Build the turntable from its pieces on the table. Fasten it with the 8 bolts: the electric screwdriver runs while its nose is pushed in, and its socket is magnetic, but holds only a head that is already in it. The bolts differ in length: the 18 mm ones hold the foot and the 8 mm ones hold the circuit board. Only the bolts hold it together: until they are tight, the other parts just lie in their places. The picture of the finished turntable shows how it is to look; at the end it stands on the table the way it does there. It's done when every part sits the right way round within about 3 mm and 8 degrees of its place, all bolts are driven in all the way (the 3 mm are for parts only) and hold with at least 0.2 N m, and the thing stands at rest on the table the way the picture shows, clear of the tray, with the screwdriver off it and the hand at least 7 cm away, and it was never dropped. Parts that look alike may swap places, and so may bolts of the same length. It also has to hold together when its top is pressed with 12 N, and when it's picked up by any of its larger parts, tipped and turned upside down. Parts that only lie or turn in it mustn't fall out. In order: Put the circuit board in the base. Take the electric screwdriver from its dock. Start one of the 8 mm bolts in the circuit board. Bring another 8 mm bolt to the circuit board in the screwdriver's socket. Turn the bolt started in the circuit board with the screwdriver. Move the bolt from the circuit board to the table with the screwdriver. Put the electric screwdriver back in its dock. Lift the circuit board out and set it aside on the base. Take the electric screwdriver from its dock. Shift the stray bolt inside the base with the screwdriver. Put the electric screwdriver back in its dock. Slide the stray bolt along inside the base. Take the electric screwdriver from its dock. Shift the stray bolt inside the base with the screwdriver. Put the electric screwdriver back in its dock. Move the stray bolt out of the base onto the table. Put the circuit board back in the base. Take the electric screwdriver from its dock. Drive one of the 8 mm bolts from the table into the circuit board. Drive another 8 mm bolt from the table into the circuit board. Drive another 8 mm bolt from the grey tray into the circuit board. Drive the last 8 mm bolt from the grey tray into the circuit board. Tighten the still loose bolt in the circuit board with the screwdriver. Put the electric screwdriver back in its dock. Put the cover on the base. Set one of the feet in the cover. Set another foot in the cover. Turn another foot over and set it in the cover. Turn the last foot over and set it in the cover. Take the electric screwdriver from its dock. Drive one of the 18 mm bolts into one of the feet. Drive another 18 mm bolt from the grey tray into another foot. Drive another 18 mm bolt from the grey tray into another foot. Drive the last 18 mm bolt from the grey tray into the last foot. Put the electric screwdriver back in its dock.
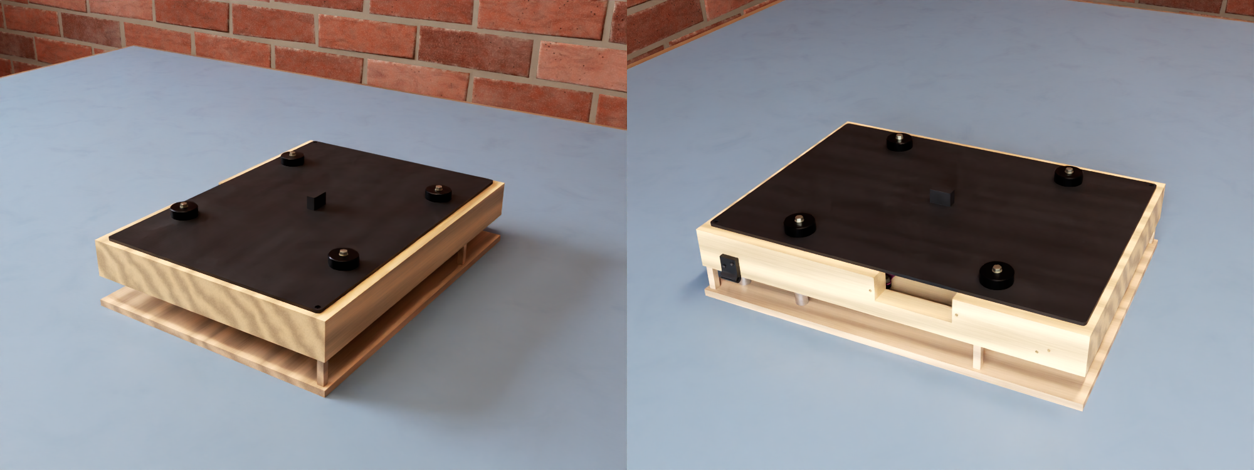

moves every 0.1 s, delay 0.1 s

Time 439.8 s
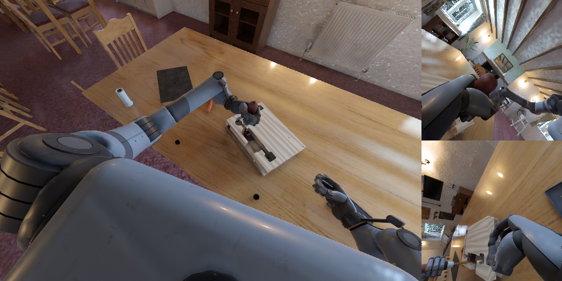C562 R594631280426498567555557562000t518539607i524550609m506543572r487541564e589575159 L539607322508496400400502492000t538441605i524463571m506464570r488468565e445600309 E521562

Lr499489486
L500503500r499489486
Lr499489486
L501502500r499489486
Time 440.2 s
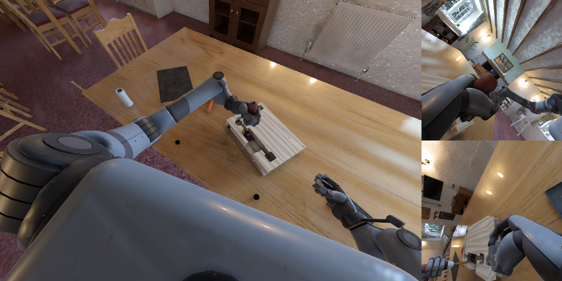C562 R594631280426498567555557562000t518539607i524550609m506543572r487541564e589575159 L539607322508497400400502492000t538441605i524463571m506464570r488468565e444600309 E521562

L501502501r499489486
L500503502r499489486
Lr499489486
L499502501r499489486
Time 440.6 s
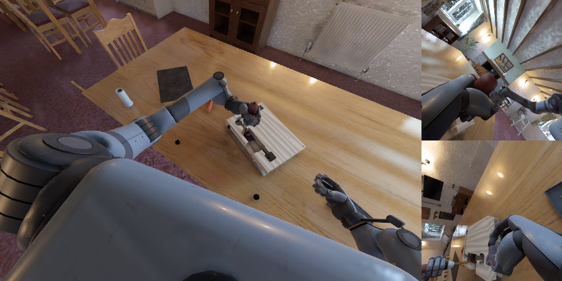C562 R594631280426498567555557562000t518539607i524550609m506543572r487541564e589575159 L539607322508497400400502492000t538441605i524463571m506464570r488468565e445600309 E521562

Lr499489486
L499503501r499489486
L500503501i501493484r499489486
Lr499489486
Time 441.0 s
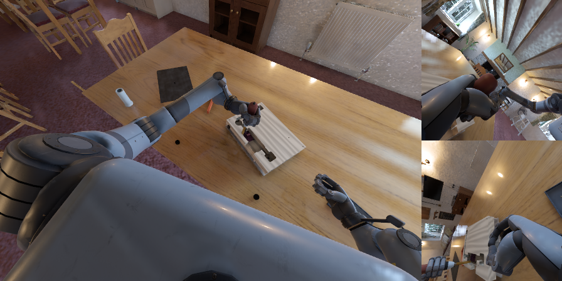C562 R594631280426498567555557562000t518539607i524550609m506543572r487541564e589575159 L539607322508497400400503492000t538441605i524463571m506464570r488468565e445600309 E521562

L500503501r499489486
Lr499489486
Lr499489486
Lr499489486
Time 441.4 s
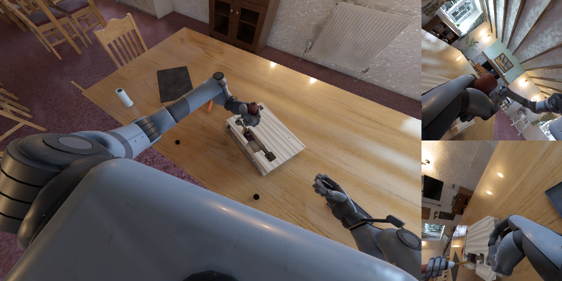C562 R594631280426498567555557562000t518539607i524550609m506543572r487541564e589575159 L539607322508497400400502492000t538441605i524463571m506464570r488468565e445600309 E521562

L500504501r499489486
Lr499489486
L500503502r499489486
Lr499489486
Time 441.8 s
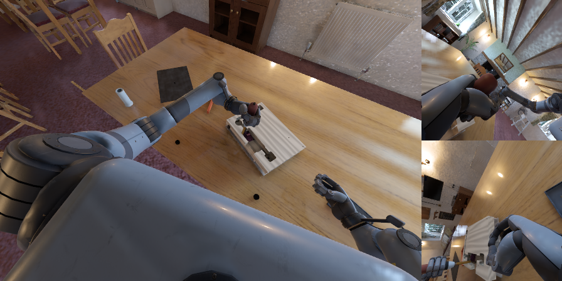C562 R594631280426498567555557562000t518539607i524550609m506543572r487541564e589575159 L539608322508498400400502492000t538441605i524463571m506464570r488468565e445600309 E521562

Lr499489486
Lr499489486
Lr499489486
Lr499489486
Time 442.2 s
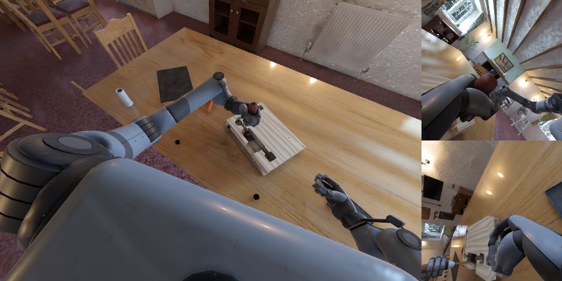C562 R594631280426498567555557562000t518539607i524550609m506543572r487541564e589575159 L539608322508497400400502492000t538441605i524463571m506464570r488468565e445600309 E521562

Lr499489486
Lr499489486
L500504501r499489486
Lr499489486
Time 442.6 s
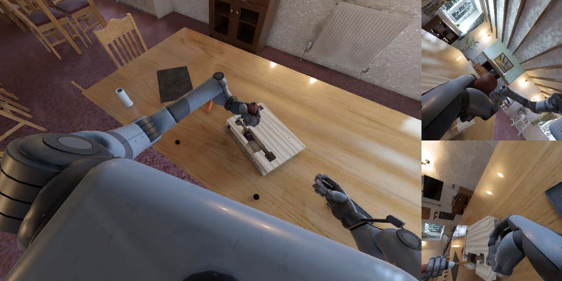C562 R594631280426498567555557562000t518539607i524550609m506543572r487541564e589575159 L539608322508497400400502492000t538441605i524463571m506464570r488468565e445600309 E521562

L500503501r499489486
Lr499489486
Lr499489486
Lr499489486
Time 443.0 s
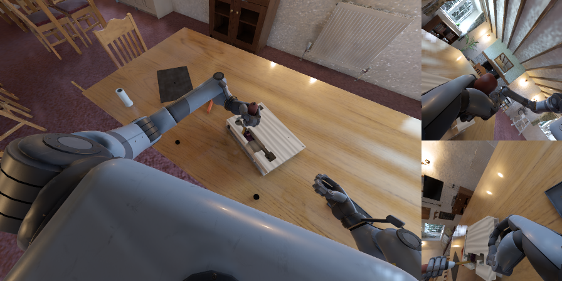C562 R594631280426498567555557562000t518539607i524550609m506543572r487541564e589575159 L539608322508498400400502492000t538441605i524463571m506464570r488468565e445600309 E521562

Lr499489486
Lr499489486
L500502502r499489486
Lr499489486
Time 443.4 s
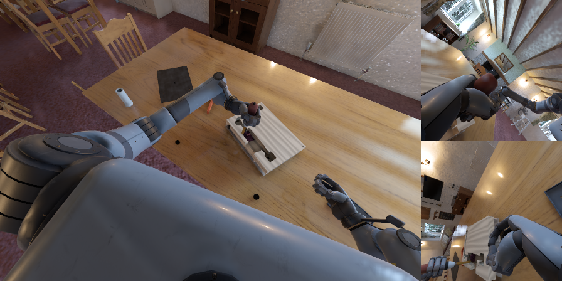C562 R594631280426498567555557562000t518539607i524550609m506543572r487541564e589575159 L539608322508498400400502492000t538441605i524463571m506464570r488468565e445600309 E521562

L499503502r499489486
Li501493485r499489486
Lr499489486
L500503501r499489486
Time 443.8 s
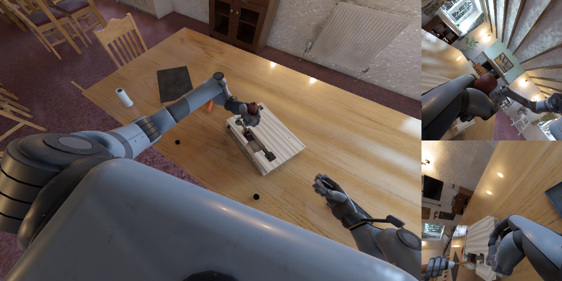C562 R594631280426498567555557562000t518539607i524550609m506543572r487541564e589575159 L539608322508497400400502492000t538441605i524463571m506464570r488468565e445600309 E521562

Lr499489486
Lm501490487r499489486
Lm501490487r499489486
Lm501490487r499489486
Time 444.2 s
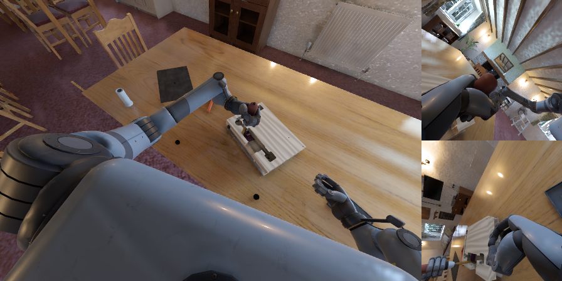C562 R594631280426498567555557562000t518539607i524550609m506543572r487541564e589575159 L539608322508498400400502492000t538441605i524463571m506465570r488468565e445601309 E521562

L499501502m501490487r499489486
L498499502m501490487r499489486
L498499502m501490487r499489486
L499499503m501490487r499489486
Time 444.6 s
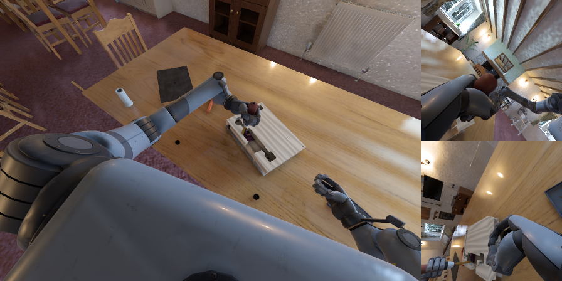C562 R594631280426498567554557562000t518539607i524550609m506543572r487541564e589575159 L538607322508497400400502492000t538441605i524463571m506465570r488468565e444600309 E521562

Lm501490487r499489486
L500499501m501490487r499489486
L500499500m501490487r499489486
Lm501490487r499489486
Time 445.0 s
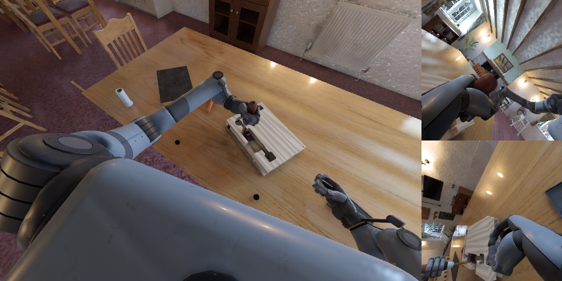C562 R594631280426498567554557562000t518539607i524550609m506543572r487541564e589574159 L538607322508496400400502492000t538441605i524463571m506465570r488468565e444600309 E521562

Lm501490487r499489486
Lm501490487r499489486
Lm501490487r499489486
Lr499489486
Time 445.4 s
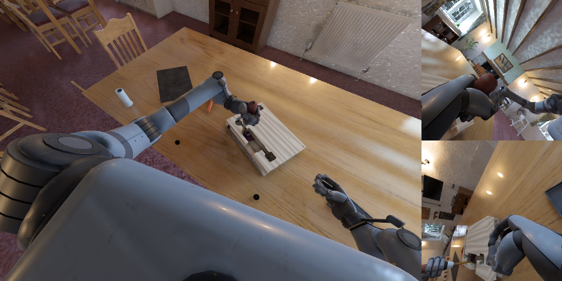C562 R594631280426498567554557562000t518539607i524550609m506543572r487541564e589574159 L538607322508496400400502492000t538441605i524463571m506465570r488468565e444600309 E521562

L500501500r499489486
L500502500r499489486
L500503499r499489486
Lr499489486
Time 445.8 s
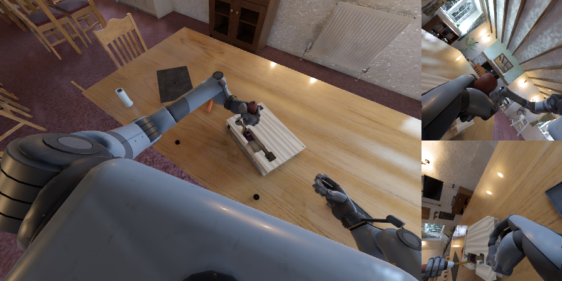C562 R594631280426498567555557562000t518539607i524550609m506543572r487541564e589575159 L538607322508497400400503492000t538441605i524463571m506465570r488468565e445600309 E521562

L499503500
L499503500m501490488
hold
L500503499
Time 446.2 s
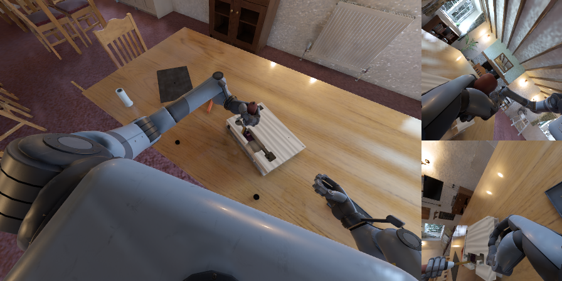C562 R594631280426498567554557562000t518539607i524550609m506543572r487541564e589575159 L538607322508497400400503492000t538441605i524463571m506465570r488468565e444600309 E521562

L500503500
Lr499489487
Lr499489487
L499503501r499489487
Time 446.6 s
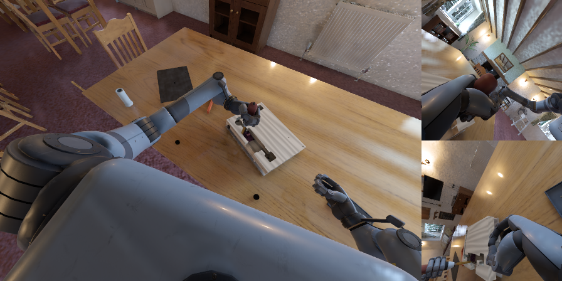C562 R594631280426498567555557562000t518539607i524550609m506543572r487541564e589575159 L538607322508498400400502492000t538441605i524463571m506465570r488468565e444601309 E521562

hold
L499503500
L500503500
hold
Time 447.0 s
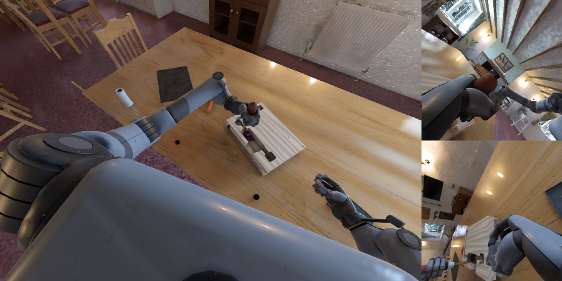C562 R594631280426498567555557562000t518539607i524550609m506543572r487541564e589575159 L538607322508498400400503492000t538441605i524463571m506465570r488468565e444601309 E521562

L500503501
hold
hold
L499504501
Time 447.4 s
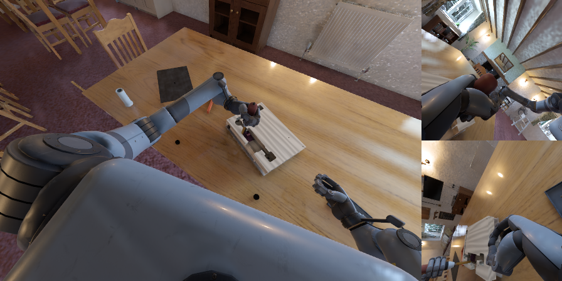C562 R594631280426498567555557562000t518539607i524550609m506543572r487541564e589575159 L538608322508498400400502492000t538441605i524463571m506465570r488468565e444601309 E521562

hold
hold
L500503501
hold
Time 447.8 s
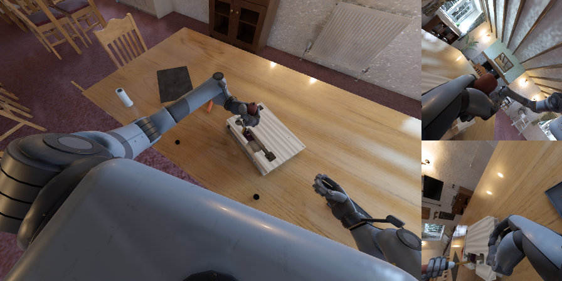C562 R594631280426498567555557562000t518539607i524550609m506543572r487541564e589575159 L538608322508498400400503492000t538441605i524463571m506465570r488468565e444601309 E521562

hold
hold
hold
hold
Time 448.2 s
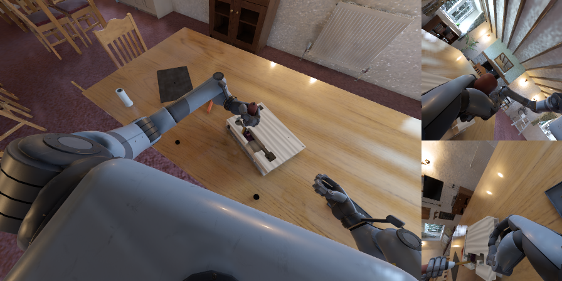C562 R594631280426498567555557562000t518539607i524550609m506543572r487541564e589575159 L538608322508498400400502492000t538441605i524463571m506465570r488468565e444601309 E521562

L499504501
hold
Lm501490488
L500503501m501490488
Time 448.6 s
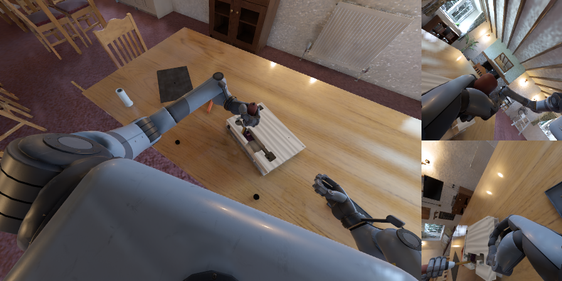C562 R594631280426498567555557562000t518539607i524550609m506543572r487541564e589575159 L538608322508498400400502492000t538441605i524463571m506465570r488468565e444601309 E521562

Lm501490488
Lm501490488
Lm501490488
Lm501490488
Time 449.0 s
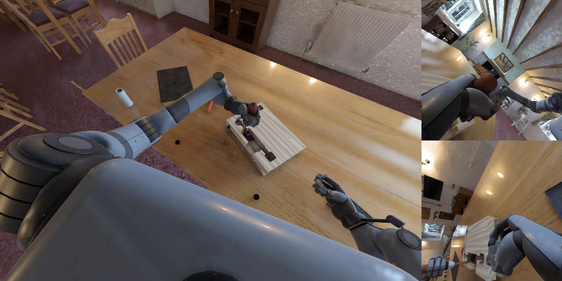C562 R594631280426498567555557562000t518539607i524550609m506543572r487541564e589575159 L539608322508498400400502492000t538441605i524463571m506465570r488468565e445601309 E521562

Lm501490488
Lm501490488
L499503501m501490488
Lm501490488
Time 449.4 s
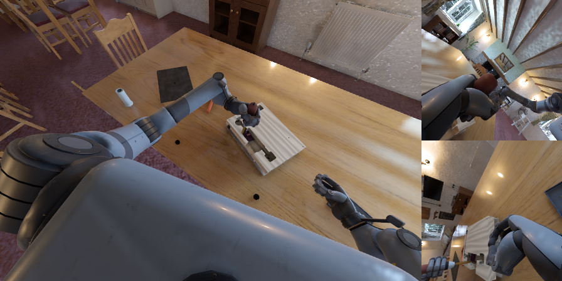C562 R594631280426498567555557562000t518539607i524550609m506543572r487541564e589575159 L539608322508498400400502492000t538441605i524463571m506465570r488468565e444601309 E521562

Lm501490488
Lm501490488
Lm501490488
Lm501490488
